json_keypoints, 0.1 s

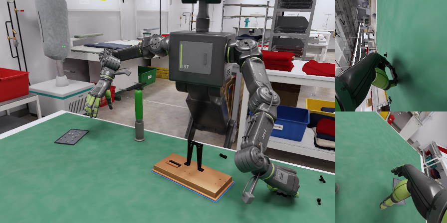R 411 -309 137, 0 0 -100, 100 0 0, 96, tips 15 -12 123, 21 106 124, 4 106 125, -13 107 122, -28 104 102. L 459 468 13, -67 -1 -75, 1 -100 1, 21, tips 15 -22 125, 15 -73 125, 6 -44 64, -10 -41 57, -22 -41 52. Base. Camera 1268 457 562, -83 -43 -36, -46 89 1
{"right": {"points": [410.4, -309.7, 256.7, 352.7, -309.4, 136.5, 468.7, -309.1, 136.8], "thumb": [15.0, -12.0, 123.1], "index": [21.1, 105.7, 124.2], "middle": [4.0, 106.2, 125.3], "ring": [-12.5, 106.7, 121.6], "little": [-28.2, 104.4, 102.2]}, "left": {"points": [538.5, 469.3, 102.6, 458.7, 447.5, 13.3, 458.4, 488.7, 13.0], "thumb": [14.6, -22.2, 124.7], "index": [14.8, -72.8, 125.3], "middle": [6.5, -44.1, 63.6], "ring": [-9.8, -41.0, 57.1], "little": [-21.5, -40.6, 51.8]}, "base": [0.0, 0.0, 0.000]}

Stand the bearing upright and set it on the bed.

{"right": {"ring": [-12.6, 106.7, 121.6]}, "left": {"points": [537.5, 469.3, 109.3, 458.6, 454.7, 19.1, 458.4, 481.2, 18.9], "thumb": [15.7, -35.0, 121.9], "index": [16.1, -60.6, 122.6], "middle": [6.5, -44.3, 62.8], "ring": [-9.8, -42.0, 56.1], "little": [-21.4, -41.3, 51.5]}}
